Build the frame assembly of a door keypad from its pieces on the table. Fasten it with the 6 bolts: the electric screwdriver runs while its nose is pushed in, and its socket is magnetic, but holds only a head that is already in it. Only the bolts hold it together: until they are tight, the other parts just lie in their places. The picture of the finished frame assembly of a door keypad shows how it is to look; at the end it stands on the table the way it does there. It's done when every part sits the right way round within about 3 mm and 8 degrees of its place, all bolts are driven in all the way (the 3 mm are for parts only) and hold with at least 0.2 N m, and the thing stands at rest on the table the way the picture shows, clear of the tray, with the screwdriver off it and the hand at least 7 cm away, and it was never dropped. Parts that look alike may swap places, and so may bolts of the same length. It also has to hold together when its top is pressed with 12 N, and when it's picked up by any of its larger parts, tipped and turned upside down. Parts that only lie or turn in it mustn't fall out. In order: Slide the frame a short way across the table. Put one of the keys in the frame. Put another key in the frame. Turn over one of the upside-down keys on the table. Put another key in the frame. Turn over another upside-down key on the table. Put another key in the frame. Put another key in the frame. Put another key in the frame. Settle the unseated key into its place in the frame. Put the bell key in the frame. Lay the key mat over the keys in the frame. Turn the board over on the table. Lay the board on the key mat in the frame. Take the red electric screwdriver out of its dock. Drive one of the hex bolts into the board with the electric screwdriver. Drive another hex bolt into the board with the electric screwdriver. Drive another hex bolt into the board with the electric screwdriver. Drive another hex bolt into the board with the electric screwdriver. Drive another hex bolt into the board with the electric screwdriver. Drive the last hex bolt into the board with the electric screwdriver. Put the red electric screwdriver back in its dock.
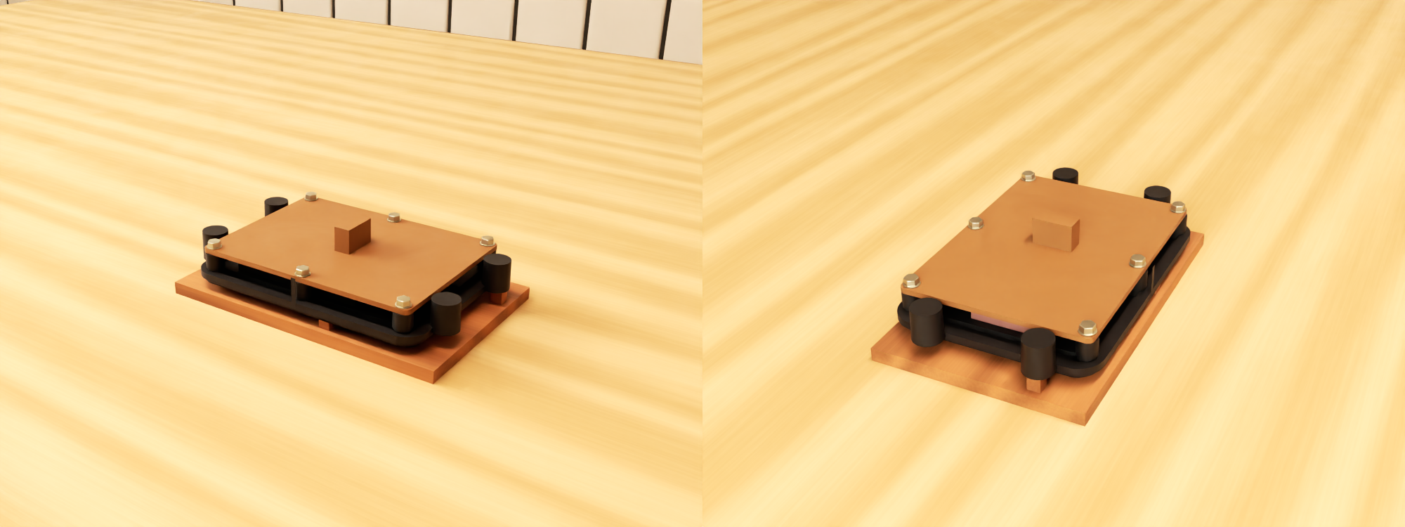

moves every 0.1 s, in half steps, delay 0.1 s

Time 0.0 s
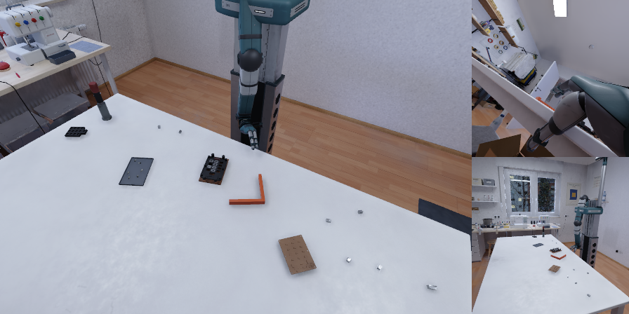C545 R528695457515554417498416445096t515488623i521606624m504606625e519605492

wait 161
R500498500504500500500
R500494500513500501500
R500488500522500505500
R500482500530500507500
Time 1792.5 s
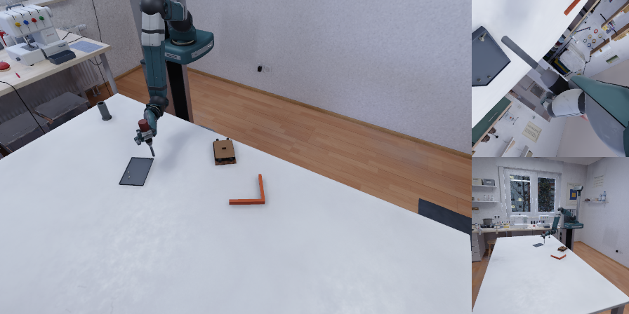C545 R408655428431503428572495431000t535565602i520540564m506540564e427569520

hold
Rm500505497
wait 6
Rm499505496
hold
hold
hold
hold
hold
Rm501505496
hold
hold
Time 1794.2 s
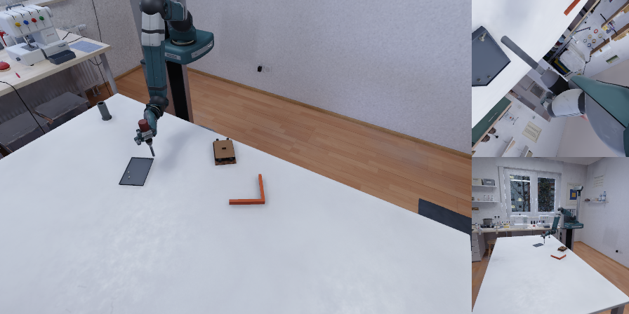C545 R408655428431503428572495431000t535565602i520540564m505540563e427569520

hold
hold
Rm500505497
hold
hold
Ri501509495
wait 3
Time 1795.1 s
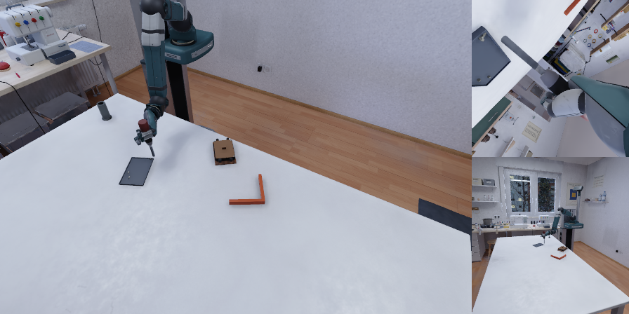C545 R408655428431503428572495431000t535565602i520540565m505540564e427569520

hold
Rm500505496
Ri501509494
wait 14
Ri502509494
hold
hold
Rm501505496
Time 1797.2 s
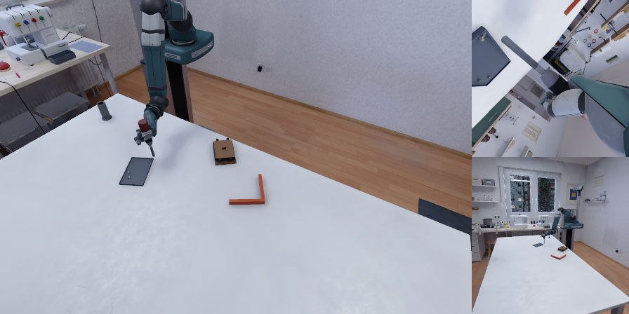C545 R408655428431503428572495431000t535565602i521540565m505540564e427569520

hold
Ri501509494
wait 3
Rm500505496
R492504503499502498500
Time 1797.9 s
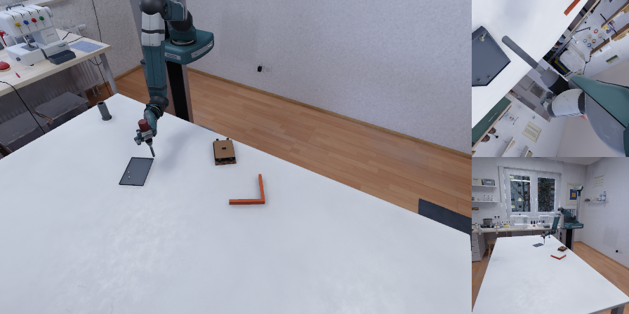C545 R408655428431503428572495431000t535565602i521540565m506540563e427569520

R480510505497504499500
R477512506
R480512505500504500500
R487512505500502500500m499505496
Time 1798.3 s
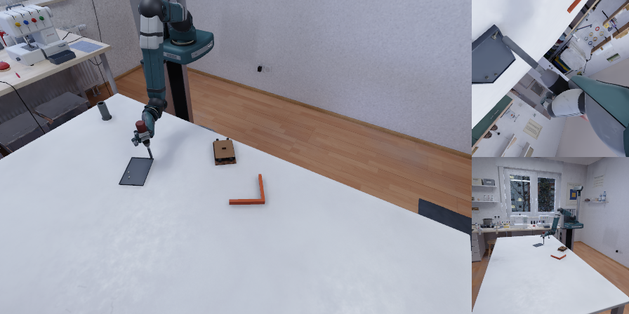C545 R404657429429502429570493429000t535565602i521540565m506540563e426571519

R494510502i500509494
R494506494
R487502488500502500500
R484500484
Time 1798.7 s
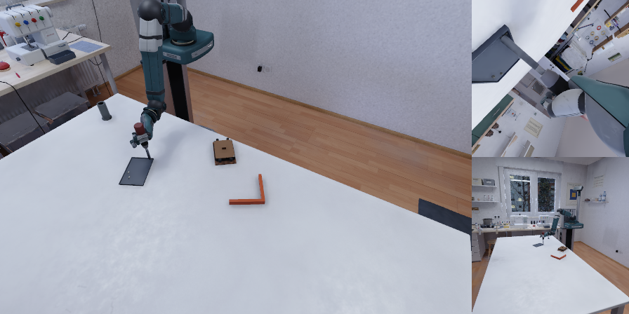C545 R402659428428501430570493429000t535565602i520540564m505540563e425574519

R483500483502502499500
R487498488i502509494m501505496
hold
R500496500
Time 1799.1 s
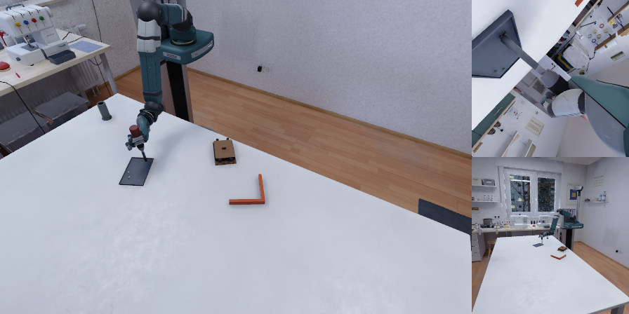C545 R399659425427502431569494428000t535565602i520540564m505540563e423575518

R502492499
R500488500
R500488500499500498500
R507490502
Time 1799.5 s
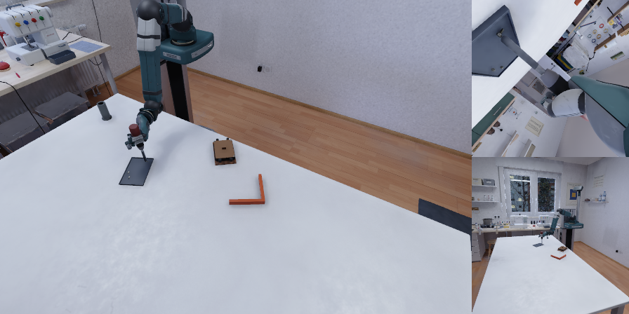C545 R399657425428502431569494428000t535565602i520540564m506540563e423574519

R515492501500498500500
R518494502500498500500i501509495m500505497
R518496502500498500500
R513498502499498498500
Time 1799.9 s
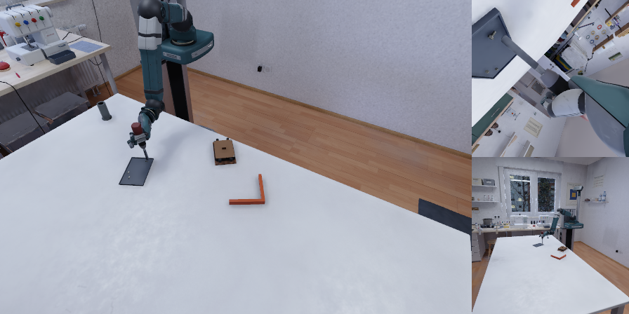C545 R402656425429501430570494429000t535565602i520540564m505540564e425573519

hold
hold
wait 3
R501498502502500499500
hold
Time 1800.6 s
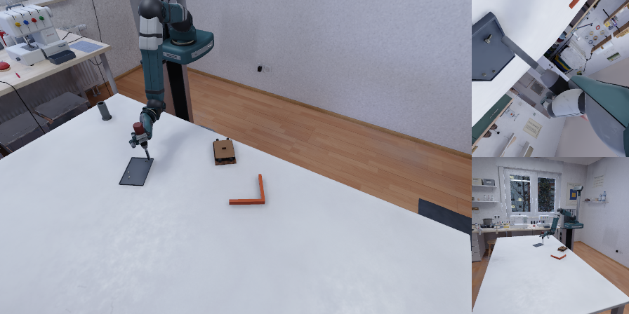C545 R403656426429501429570493429000t535565602i520540565m505540564e425573519

R500498500
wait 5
Ri502509494
Rm500505496
hold
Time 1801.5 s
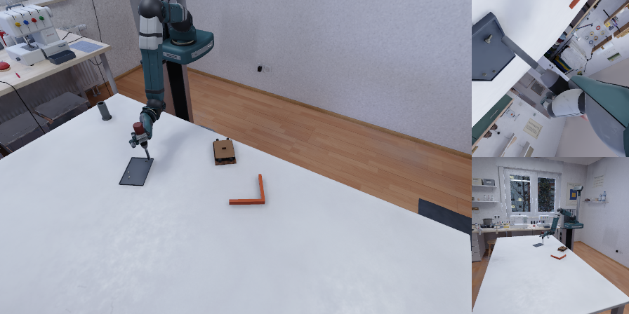C545 R403656426429502429570493429000t535565602i521540565m505540564e425572519

hold
Ri501509494
hold
hold
hold
hold
Ri501509494
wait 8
R494500506m501505496
R484502516500502500500
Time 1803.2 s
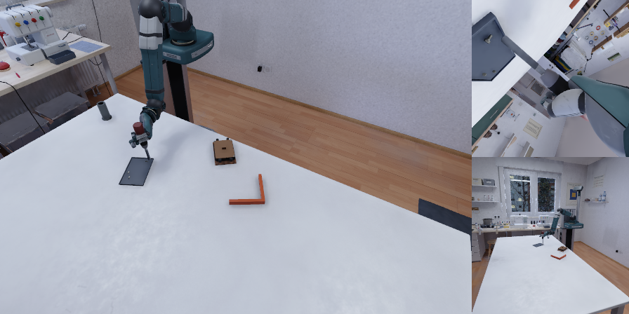C545 R403656426429502430570493429000t535565602i520540564m505540564e425572519

R481504519500504500500
R486508513
R489510506
R494510500
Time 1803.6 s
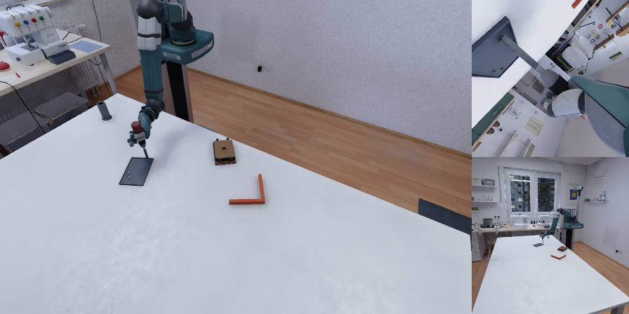C545 R400658429428501431569494428000t535565602i520540564m506540563e424572519

R497506497m500505497
R495502493
R495500491
R495500491
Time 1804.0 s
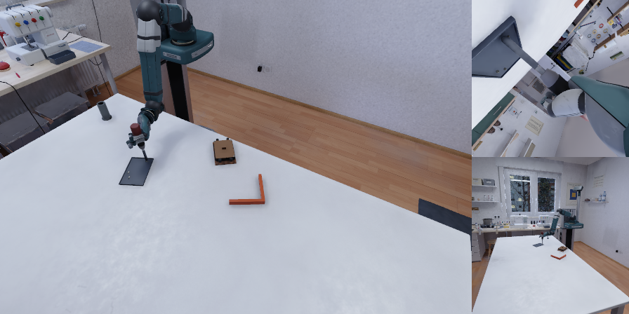C545 R399659428427501431568493427000t535565602i520540564m506540564e423574519

R499498490
R500498489i500509494m499505496
R502500493
hold
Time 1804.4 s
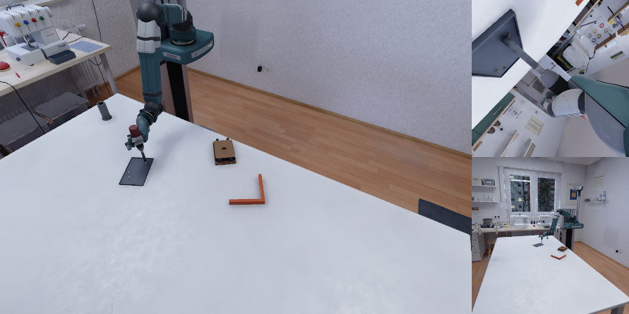C545 R399659425427501431568494427000t535565602i520540564m505540564e423575518

R500498500
hold
R498494501i502509494m501505496
R499488503
R505484502
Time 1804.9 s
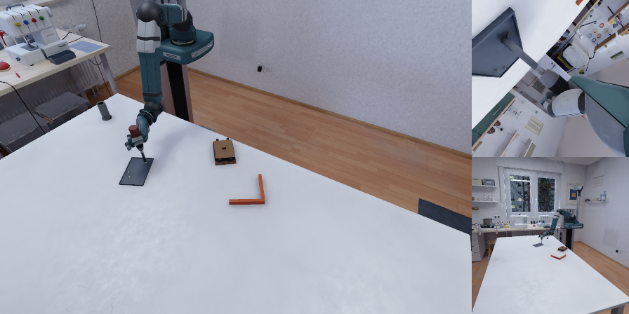C545 R399659425427501431568493427000t535565602i520540564m505540564e423575518

R515484501
R521490499500496500500
R523494498500496500500
R518496498
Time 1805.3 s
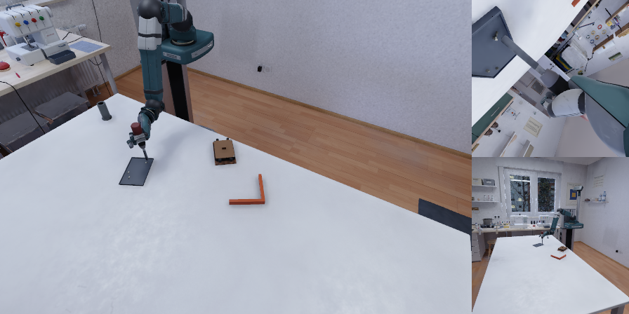C545 R402656425429501430570494429000t535565602i520540564m505540563e424573519

Rm500505497
hold
hold
Ri502509495
hold
